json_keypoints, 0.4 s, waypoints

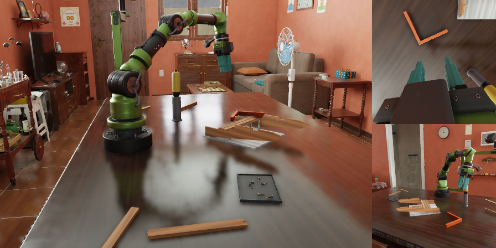R 432 347 218, 13 -16 -98, -63 -77 4, 44. Camera 73 -1130 382, 11 96 -27, 99 -12 -2
{"arm": {"points": [416.6, 365.7, 335.6, 452.1, 371.2, 216.7, 411.8, 322.0, 219.5]}}

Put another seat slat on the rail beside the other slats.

{"arm": {"points": [385.5, 415.7, 327.2, 404.8, 432.0, 205.6, 388.8, 370.7, 211.5]}}
